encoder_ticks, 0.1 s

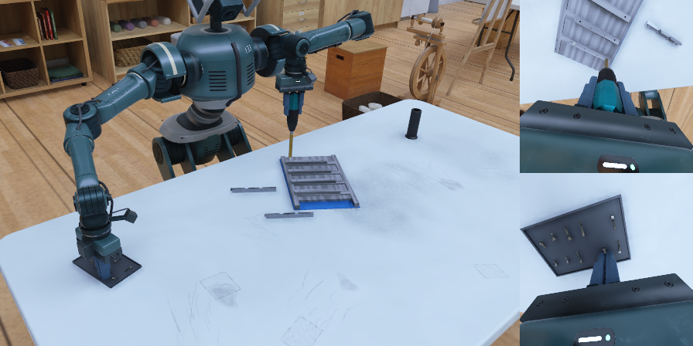R joints 66 69 -76 55 -92 79 -118, 447 -609 775, 0 0 -100, 98 22 0, 2. L joints 116 40 -96 132 -68 85 -111, 296 113 970, 1 0 -100, -35 -94 0, 34. Torso joints 313. Base. Camera 1356 -873 1575, -67 54 -50, 62 79 3
2801,2838,1188,2676,998,2945,708,2,3368,2502,954,3549,1275,3014,789,34,313,0,0,2048

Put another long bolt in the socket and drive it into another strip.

2799,2836,1188,2673,999,2942,707,0,3368,2501,955,3547,1277,3016,789,0,313,0,0,2048
